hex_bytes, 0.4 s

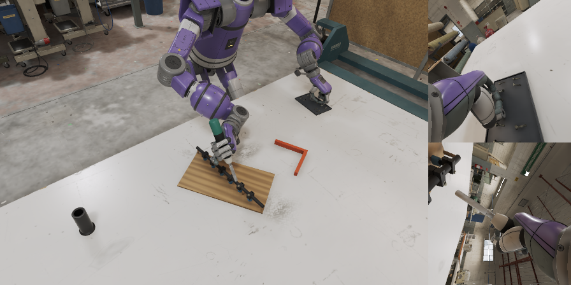R -18 668 625, -81 16 -57, 47 -41 -78, 0, tips 35 64 103, 20 37 69, 5 36 68, -9 33 62. L 496 838 1144, 2 100 -2, -79 3 62, 0, tips 18 -39 106, 19 -55 107, 7 -43 66, -10 -42 58. Base. Camera 1596, 0 69 72, 100 -1 0

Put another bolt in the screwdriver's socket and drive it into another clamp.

800800800800800800FFF800800800800800800800800800800800800802824803800800800FFF800800800800800800800800800800800800800800800
